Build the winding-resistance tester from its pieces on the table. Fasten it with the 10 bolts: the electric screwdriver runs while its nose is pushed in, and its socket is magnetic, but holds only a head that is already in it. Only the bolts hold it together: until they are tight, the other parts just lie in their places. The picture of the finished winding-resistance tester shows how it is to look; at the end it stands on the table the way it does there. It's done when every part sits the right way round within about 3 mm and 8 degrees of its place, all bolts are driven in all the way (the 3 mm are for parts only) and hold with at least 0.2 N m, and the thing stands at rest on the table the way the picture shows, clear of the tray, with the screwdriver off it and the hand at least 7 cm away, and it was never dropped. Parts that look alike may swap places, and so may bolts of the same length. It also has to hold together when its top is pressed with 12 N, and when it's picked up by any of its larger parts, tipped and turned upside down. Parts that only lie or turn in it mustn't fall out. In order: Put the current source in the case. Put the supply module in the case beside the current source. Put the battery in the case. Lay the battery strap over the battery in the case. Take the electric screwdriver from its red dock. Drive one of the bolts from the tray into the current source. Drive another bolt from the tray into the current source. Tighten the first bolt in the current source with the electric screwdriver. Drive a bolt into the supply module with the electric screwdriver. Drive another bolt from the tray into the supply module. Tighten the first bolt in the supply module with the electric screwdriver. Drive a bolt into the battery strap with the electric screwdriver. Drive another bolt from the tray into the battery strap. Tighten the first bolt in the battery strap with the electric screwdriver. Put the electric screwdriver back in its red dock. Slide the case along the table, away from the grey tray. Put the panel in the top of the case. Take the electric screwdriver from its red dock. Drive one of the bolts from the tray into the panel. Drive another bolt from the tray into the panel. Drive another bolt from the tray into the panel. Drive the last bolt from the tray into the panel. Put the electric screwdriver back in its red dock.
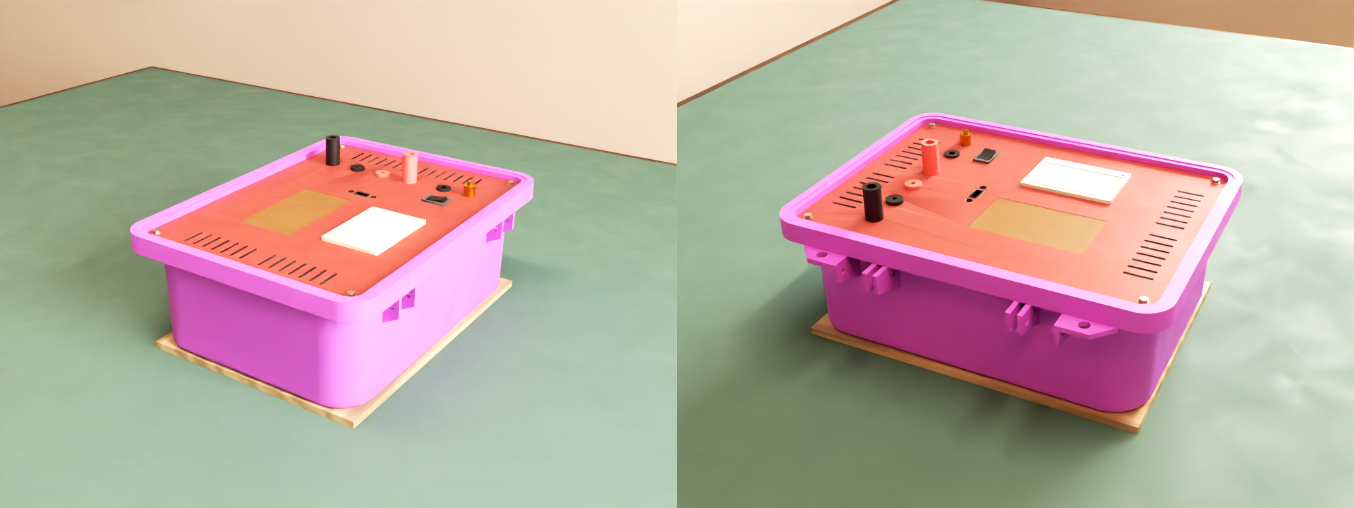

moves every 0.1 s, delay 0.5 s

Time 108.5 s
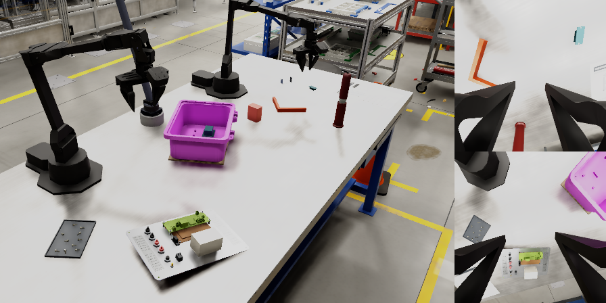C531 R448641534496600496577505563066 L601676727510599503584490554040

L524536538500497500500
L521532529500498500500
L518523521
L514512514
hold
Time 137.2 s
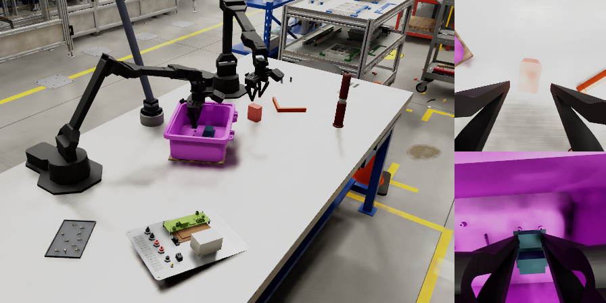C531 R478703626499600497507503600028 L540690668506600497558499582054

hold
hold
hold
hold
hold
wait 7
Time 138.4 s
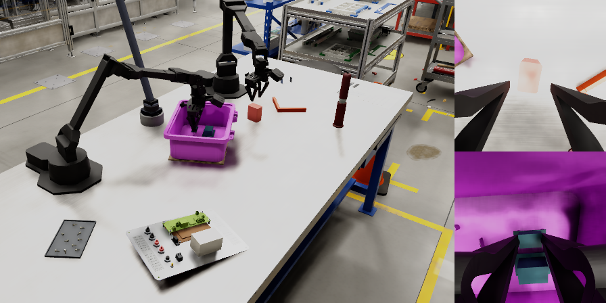C531 R478706626499600497506504600028 L540690668506600497558499582054

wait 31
R503495500
R503496501
R502498502
R501500503
R500500505
R499500505
hold
hold
hold
hold
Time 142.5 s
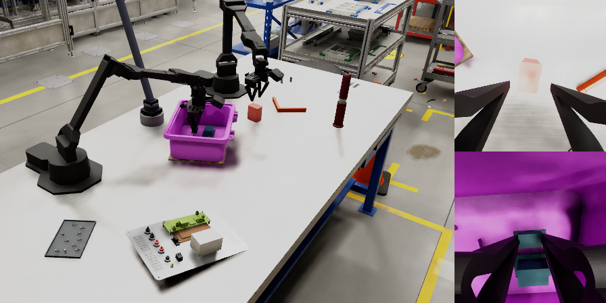C531 R478707626499600497506504600028 L540690668506600497558499582054

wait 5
R500493504
hold
R501492505
R501492505
R502492505502500499500
hold
hold
hold
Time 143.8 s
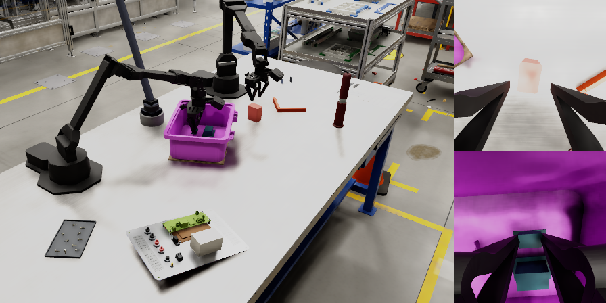C531 R478708626498600496507504600028 L540690668506600497558499582054

R503491505
hold
hold
hold
R504492504
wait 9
R504492503
R504493502
R505493501
hold
hold
hold
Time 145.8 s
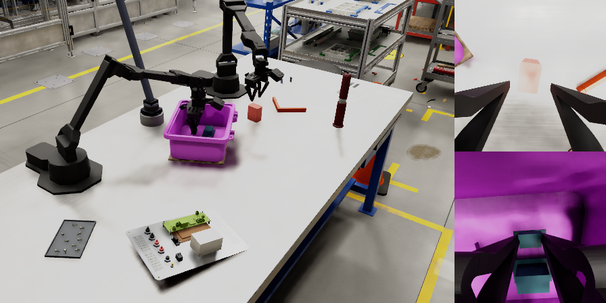C531 R478709626497600496507504600028 L540690668506600497558499582054

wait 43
R504493501501500498514
R503493501501500498510
R503492502
hold
hold
hold
hold
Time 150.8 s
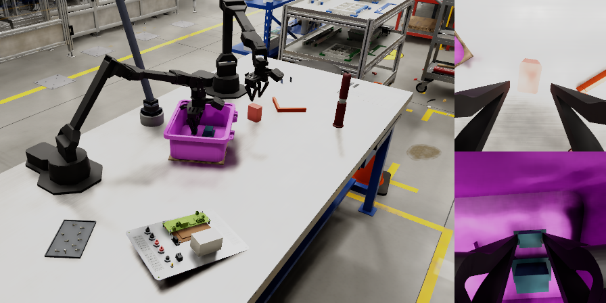C531 R478709627498600497506503600038 L540690668506600497558499582054

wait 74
R503487503502500498500 L500495498498500499500
R505477504503500496500 L499500498499501500500
R507468505504500496500 L498505499500503500500
R507461506504501495500 L498510499501504500500
R507454506 L498514499501505500500
R506452505 L498517498501505499500
R505454504 L497518498500505499500
R505459503 L497518498500505499500
R505465503 L497515498500505500500
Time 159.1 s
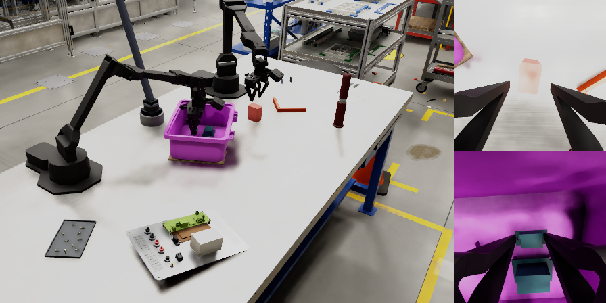C531 R478708626497600496506504600038 L540691668506600497558499581054

R505470503 L498511497
R505474503 L498506497
L498503497
hold
hold
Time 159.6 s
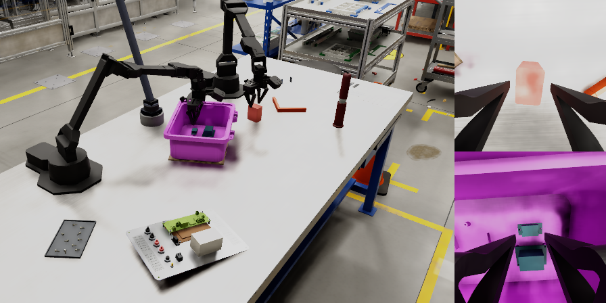C531 R478699627498600496507504600038 L539698668506600499563497578054

hold
hold
hold
hold
hold
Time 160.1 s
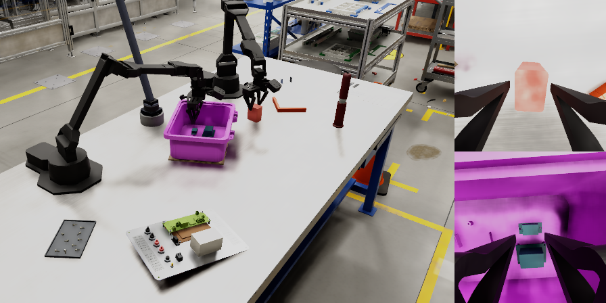C531 R478698626498600496507504600038 L539701667506600499564497577054

L499498499499501499460
L499498499499501499460
L499498499499501499460
L499498498499501500460
hold
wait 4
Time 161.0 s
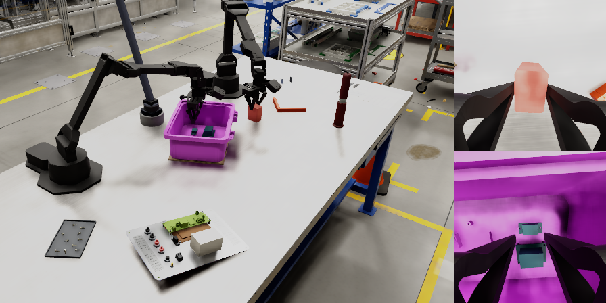C531 R478698626498600496507504600038 L539701668506600499564497576037

hold
L499497498
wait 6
R505477502505500496528 L499495497
R508474499507497498500 L501487495497500499500
R511470493510494501500 L503478492496501498500
R516463485516488505500 L501467491495503498500
R521455478523483506500 L498455488493506498500
R524447474530477506500 L492445486491512498500
R525444473536474504500 L485438483490519499500
R525448474539473502500 L479434479488528499500
R524452476541473498500 L475432474486535499500
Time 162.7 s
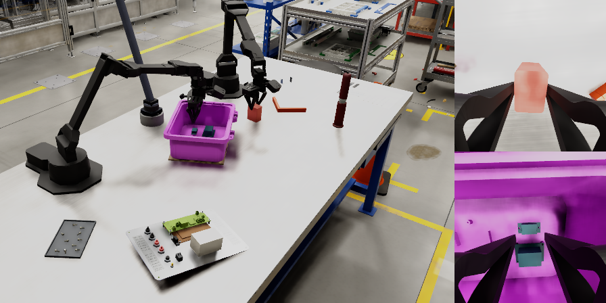C531 R478697626496600499503501600038 L539701668506600500565496576037

R523453478541474493500 L472434469485540499500
R522454479542475489500 L469437463484543498500
R522455479541477486500 L468445459484545498500
R522455478541478482500 L467450455484547498500
R522456477541480478500 L468455454484547497500
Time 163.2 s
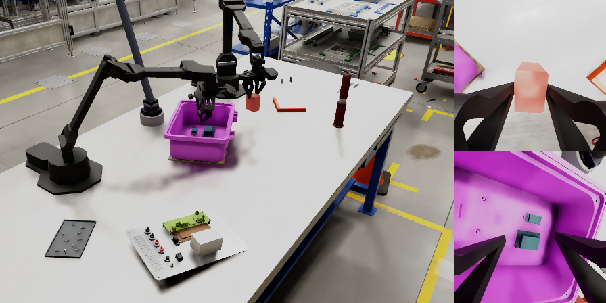C531 R485687616480593530473465590066 L536686665505600493577501563037

R521458477540482476500 L469459453484547496500
R519460479537485475500 L469462453483546495500
R516464482532488476500 L469464451482546494500
R512469486525491479500 L469469448480546494500
R509474491518494484500 L469474445479545493500
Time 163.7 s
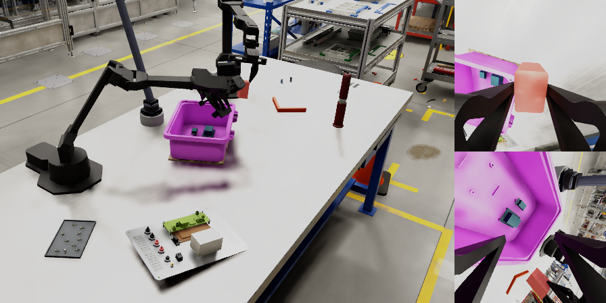C531 R492673607473570567440434545066 L524667653496597477599506508037

R505480495512496490500 L469480444478544493500
L469485444478542492500
L470492447479538493500
R502488499502500496500 L473496452481533494500
R502489498 L478498461485525495500
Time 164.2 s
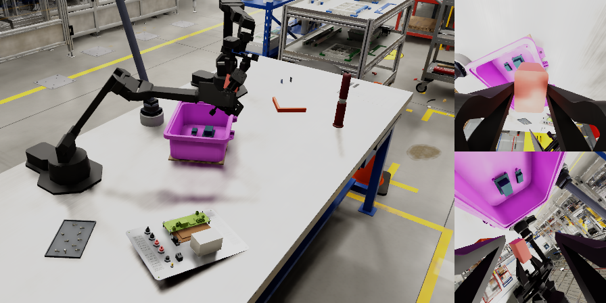C531 R499662599475543587416446502066 L512656636482592466583496445037

L484497470488517497500
hold
hold
L496486493495502500500
hold
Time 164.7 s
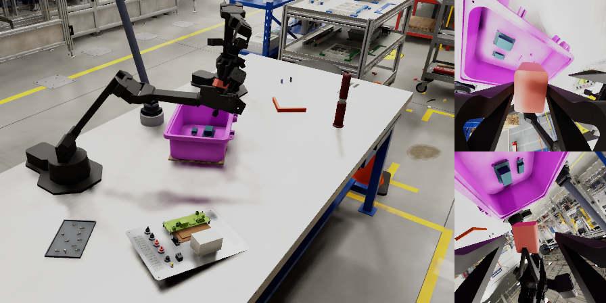C531 R500660598474536589413452494066 L501656617468585459539472412037

hold
hold
hold
hold
hold
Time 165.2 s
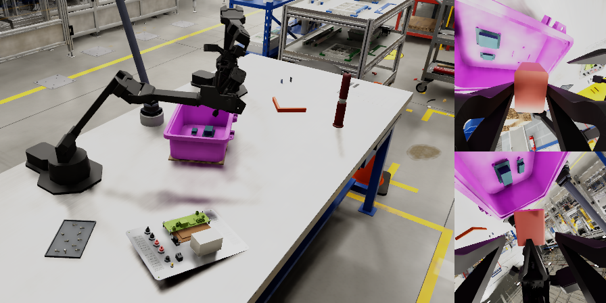C531 R500660598474536589412452494066 L498659611464583458526465410037

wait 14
R500488500 L497485498
R497485504501500496500 L498483499496500500500
R495483509502499495500 L499483500
R492484514
R490485520
R489486525
R489487526503498496500
R489487525
R490487521
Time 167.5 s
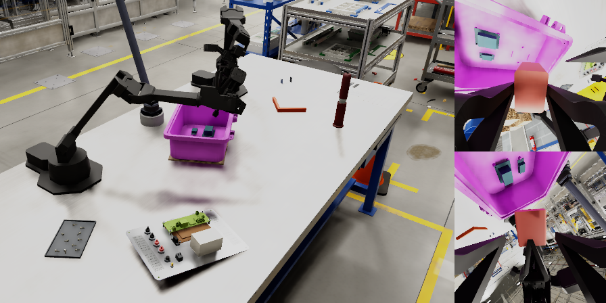C531 R500660598475536590412452494066 L498659610464583458525465410037

R492485516
R493483512
hold
hold
hold
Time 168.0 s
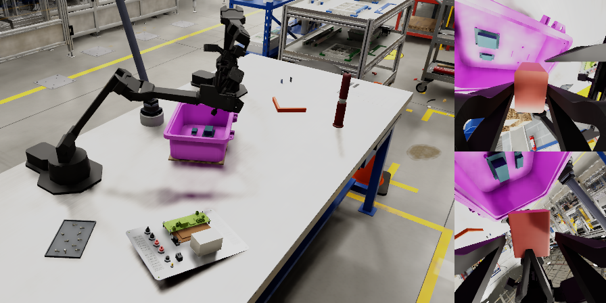C531 R497663606473535590412452493066 L498659610464583458525465410037

hold
hold
hold
hold
R497480503502500495460
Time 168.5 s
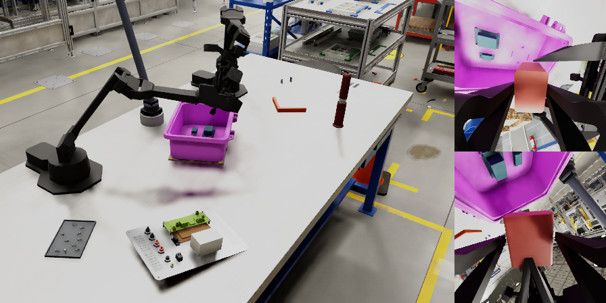C531 R496664609473535590413452492066 L498659610464583458525465410037

R497480503502500495460
R496480503502499495460
R496480503502499495490 L499482500
R496480503502499495490
R496480503502499495490
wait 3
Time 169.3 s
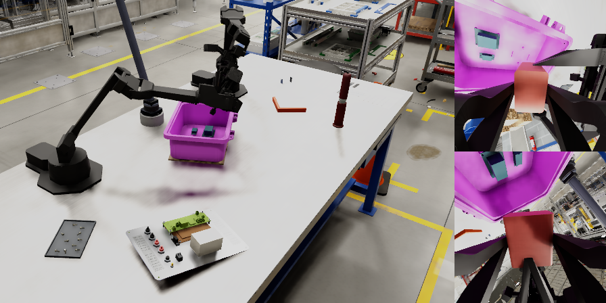C531 R497664610473535590412452493054 L498659610464583458525465410037

hold
hold
hold
hold
hold
hold
hold
hold
hold
L499483500496500500514
R498481502502500496500 L500483500
R499482501
R499483501 L500484500
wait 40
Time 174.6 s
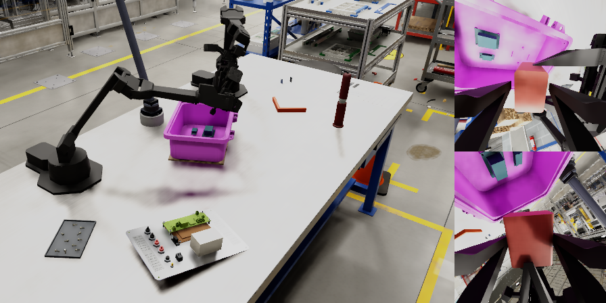C531 R496664610473535590412452493054 L498659610464583458525465410051

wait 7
R500483500 L501482500
R502484497502500497500 L504474502495499500500
R504484493501501497500 L507465505
R503481488498501496500 L513457509494497500500
R502481484494502495500 L520452514495495500487
R496491484485503494500 L530459521498492500500
R489501488477503493500 L539471527502487501500
R481512491467503490500 L548482532504481502500
R476523494461501488500 L554493538506476503500
R472529495457498484500 L558500542507473503500
R472530493456495481500 L558503544508472503500
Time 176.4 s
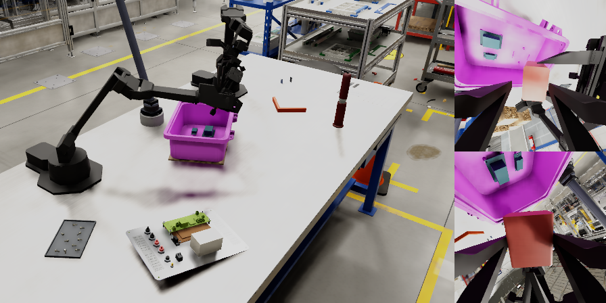C531 R497664607473539588413451495054 L501654613465583458527466410044

R475529489457491478500 L556504547508472503500
R478526488459488477500 L553503550508472503500
R482522489463485477500 L549503554508472504500
R486516491468485479500 L546504557508471504500
R491507495476486482500 L542505560508470504500
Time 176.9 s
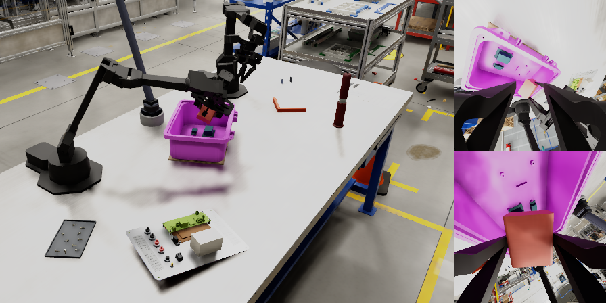C531 R490678602479578560409462518054 L520654625473587459552477418038

R495500497484489486500 L540507561508470504500
R499492498491493490500 L537507561508469503500
L537507561507469503500
L537507561507468503500
L538508561507467503500
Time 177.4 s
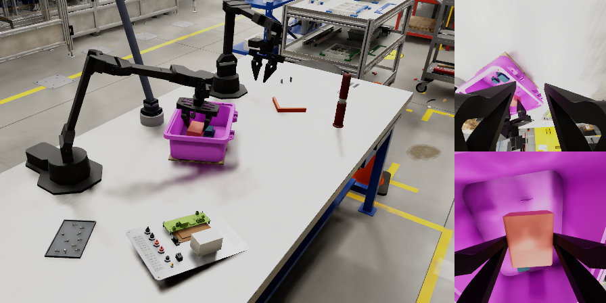C531 R481694598493599507401492514054 L541660643483592464581492441038

R502484503 L538510561507466504500
L536512561506466504500
L535512562506466504500
L533511563506466503500
L530511564506465503500
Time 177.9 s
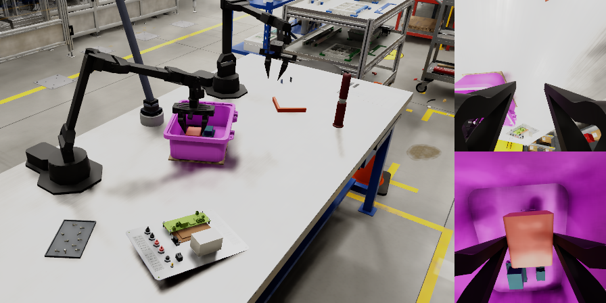C531 R479697597500600494400500506054 L557666666491596472598503479038

L525510566506464503500
L519510567506464504500
L514511569507464505500
L511513570507463506500
L508515571508463507500
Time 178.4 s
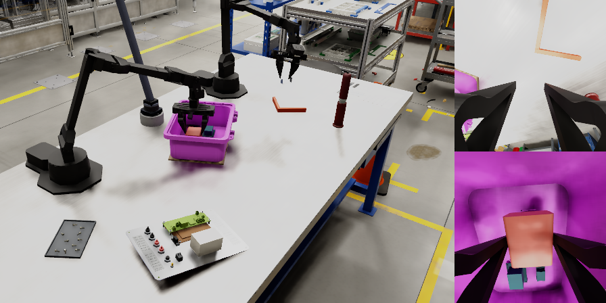C531 R480697597500600494400500506054 L572673689496598480596510526038

L507516571507462507500
L507516571507462507500
L510514572507462506500
L511511572507462505500
L510511572506463505500
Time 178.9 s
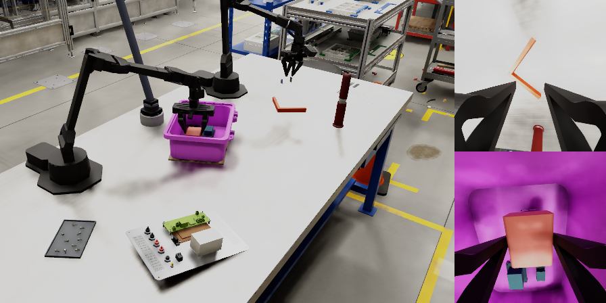C531 R479697597500600494400500506054 L580680715495599488571511570038

L508510570506463505500
L503511570507463505500
L498513568507463506500
L493513565507465506500
L491511560506468506500
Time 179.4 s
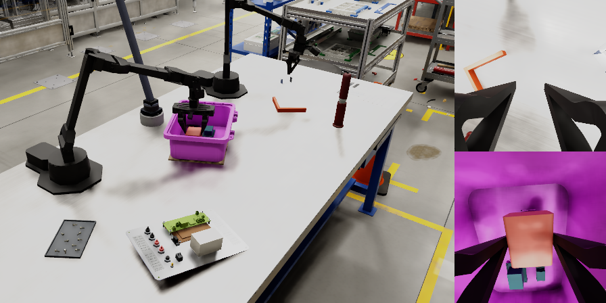C531 R479697597500600494400500506054 L584687742490599495525507597038

L491508548505475504500
L494504535504482503500
L498500521
L502497512502495499500
hold
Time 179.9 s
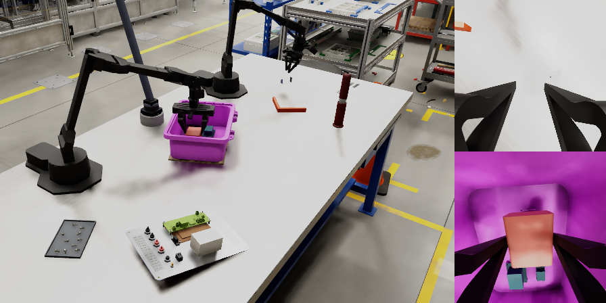C531 R479697597500600494400500506054 L583694768482598497475498597038

hold
hold
hold
hold
hold
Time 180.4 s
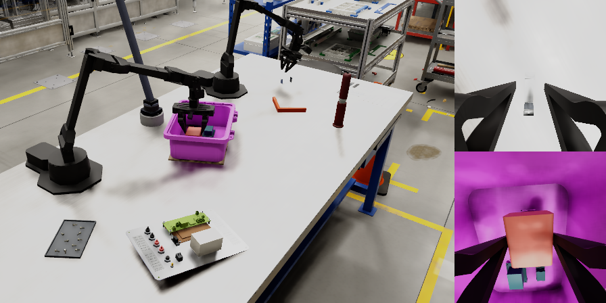C531 R479697597500600494400500506054 L580697779477597496457493590038

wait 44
R503485503
R503491502502500497500
R503497501502500499500
R503501501
R503505501503501500500
R504508500
R504507500503501500500
R504506499
R503503500
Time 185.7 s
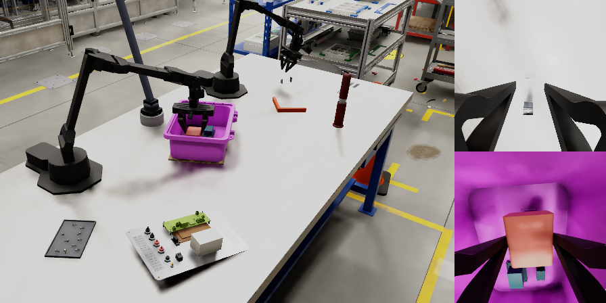C531 R479697597500600495400500506054 L581697779477597497457493590038

hold
hold
hold
hold
hold
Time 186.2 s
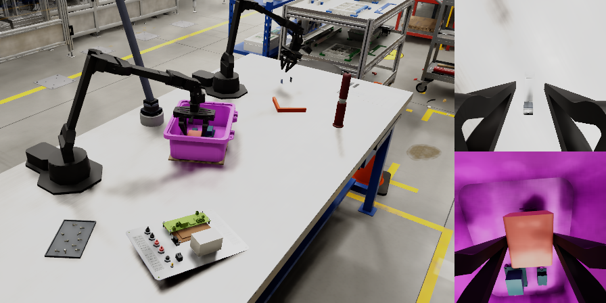C531 R480701598499600497400499507054 L581697779478597497457493590038

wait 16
R503495500
hold
hold
hold
hold
hold
hold
hold
hold
hold
hold
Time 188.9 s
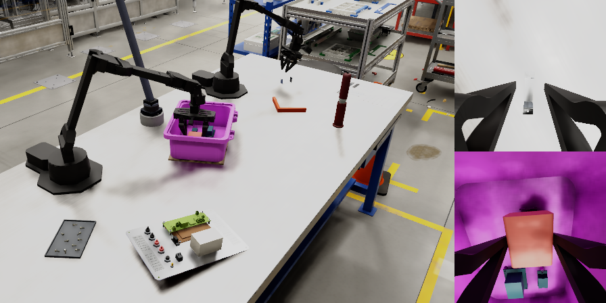C531 R480702598498600497400498507054 L581697779478597497457493590038

hold
hold
hold
hold
hold
hold
hold
R503494500
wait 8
R503496500
R503498499
R503500499
R503502498
hold
R503499499
hold
hold
hold
hold
hold
